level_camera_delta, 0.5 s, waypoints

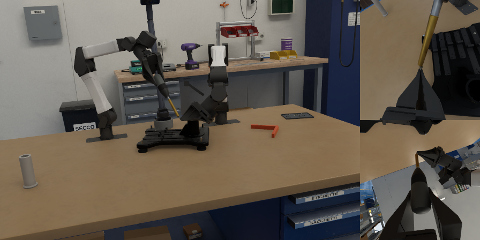R -100 207 1418, 47 50 -73, 88 -22 42, 37. L -11 350 1335, -73 68 -9, 25 39 89, 1. Camera 1251, -2 26 97, 100 6 0

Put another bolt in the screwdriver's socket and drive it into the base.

R500500500500500500490 L498497500499500500499
